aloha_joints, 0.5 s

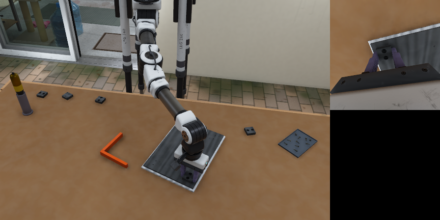R joints -9 84 -96 31 -88 82 60, 881 293 790, 0 -1 -100, -34 -94 1, 37. Torso joints 623. Base. Camera 1562 315 1671, -75 -13 -64, -18 98 1
[-0.155, 1.472, -1.684, 0.548, -1.530, 1.434, 1.054, 0.34, 0.623, 0.000, 0.000, 0.000]

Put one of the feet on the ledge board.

[-0.163, 1.465, -1.685, 0.535, -1.531, 1.428, 1.048, 0.48, 0.623, 0.000, 0.000, 0.000]
